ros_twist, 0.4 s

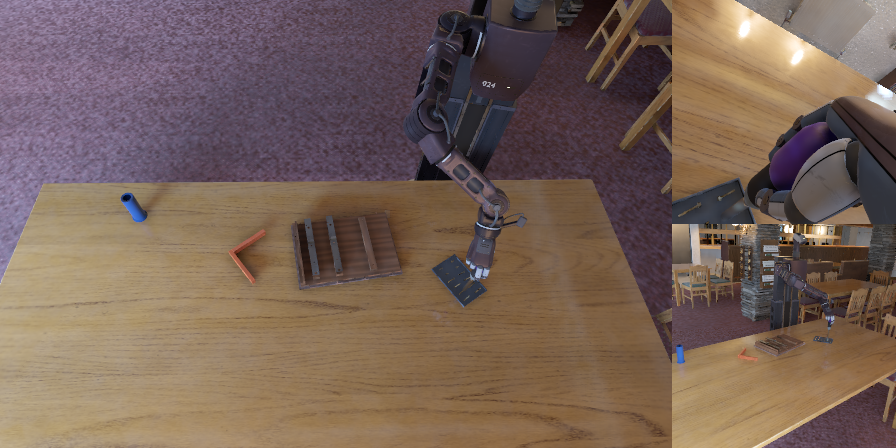R 591 36 156, 0 13 -99, 99 -11 -2, 22, tips 13 22 104, 20 56 105, 5 58 105, -8 36 47, -18 35 43. Base. Camera 1159 -260 1180, -52 -10 -85, -22 98 2

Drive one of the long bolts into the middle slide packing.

twist: {linear: {x: 0.003, y: -0.009, z: 0.000}, angular: {x: 0.01, y: -0.01, z: 0.63}}
gripper: {position: 0.007}
thumb: {thumb_x: 0.000, thumb_y: 0.000, thumb_z: 0.000}
index: {index_x: 0.000, index_y: 0.000, index_z: 0.000}
middle: {middle_x: 0.000, middle_y: 0.000, middle_z: 0.000}
ring: {ring_x: 0.000, ring_y: 0.000, ring_z: 0.000}
little: {little_x: 0.000, little_y: 0.000, little_z: 0.000}
cmd_vel: {linear: {x: 0.000, y: 0.000}, angular: {z: 0.000}}
